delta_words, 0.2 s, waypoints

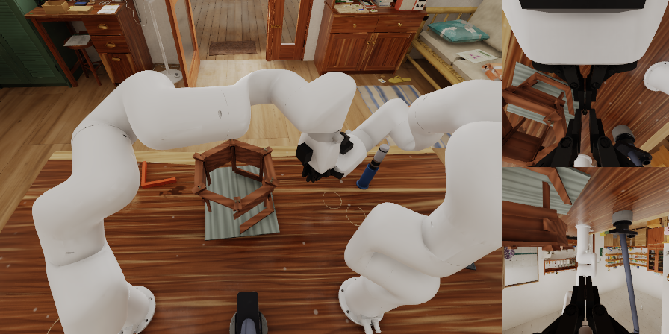R 194 565 443, -81 31 -51, 53 0 -85, 2. L 165 530 424, 0 100 0, 53 0 -85, 11. Camera 804, 0 77 64, 100 0 0

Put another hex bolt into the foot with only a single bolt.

R right 0 close 2 L up 1 tipaway 0 close 11
